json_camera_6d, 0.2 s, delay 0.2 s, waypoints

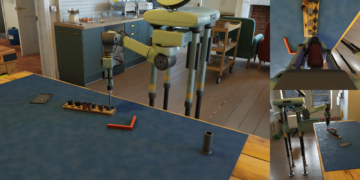R -143 -48 1519, -1 92 38, 18 -37 91, 30. Base. Camera 707, 2 -93 -37
{"arm": {"position": [-0.143, -0.048, 1.519], "rotation": [-0.983, -0.080, 0.167, 0.184, -0.373, 0.909], "gripper": 0.030}, "base": [0.000, 0.000, 0.000]}

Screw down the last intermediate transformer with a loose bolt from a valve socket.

{"arm": {"position": [-0.143, -0.066, 1.512], "rotation": [-0.980, -0.081, 0.182, 0.199, -0.371, 0.907], "gripper": 0.001}, "base": [0.000, 0.000, 0.000]}
